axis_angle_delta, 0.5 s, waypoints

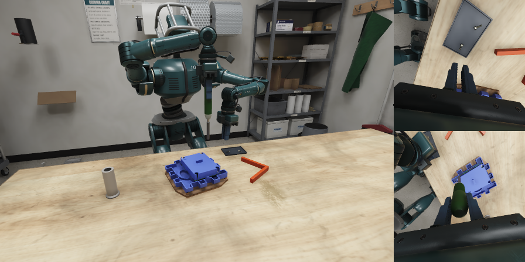R 492 -54 323, 0 0 -100, 95 -32 0, 30. L 427 79 92, 0 -8 -100, 100 3 -1, 10. Base. Camera 1174 -435 466, -84 41 -35, 44 90 -2

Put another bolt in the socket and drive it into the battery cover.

right position: 0.0 0.0 0.1; gripper: 0.0
left position: -0.3 1.2 -5.0; rotation: 0.27 -0.07 -0.96 13.0
base: 0.0 0.0 0.0
